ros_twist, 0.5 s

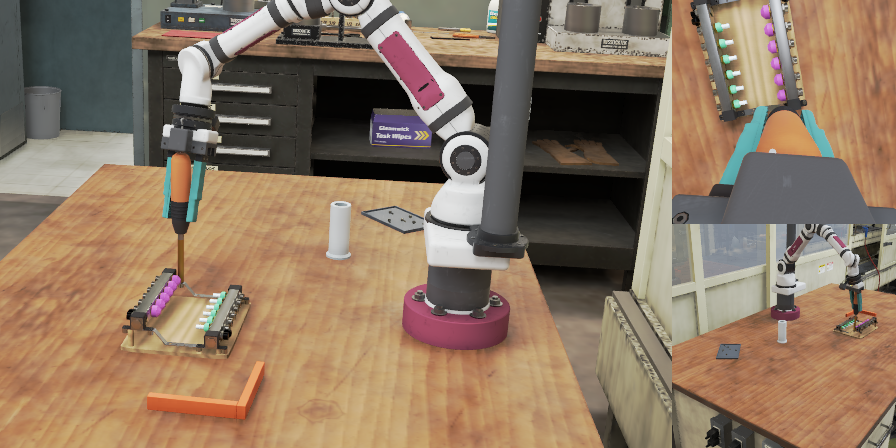R 454 -34 156, 8 27 -96, 95 -31 -1, 32. Camera 150 1472 652, 3 -95 -31, -100 -5 5

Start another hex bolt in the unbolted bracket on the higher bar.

twist: {linear: {x: 0.001, y: 0.002, z: 0.012}, angular: {x: -0.01, y: -0.01, z: 0.04}}
gripper: {position: 0.000}
